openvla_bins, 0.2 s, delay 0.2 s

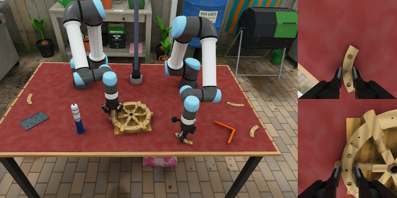R -225 95 1316, -4 76 64, 99 -7 15, 33. L 208 230 1238, -4 76 65, 63 -49 61, 22. Camera 1001, 4 -76 -65

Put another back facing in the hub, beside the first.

122 111 117 128 128 128 100 125 111 114 129 118 120 28
